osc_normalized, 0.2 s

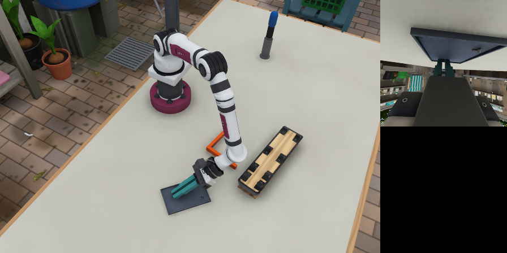R 250 -374 777, -54 -62 -57, 76 -65 0, 7. Camera 539 -804 1764, -31 55 -78, 87 49 1

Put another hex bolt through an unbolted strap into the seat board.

[0.000, 0.000, 0.006, 0.000, 0.000, 0.000, 0.90]
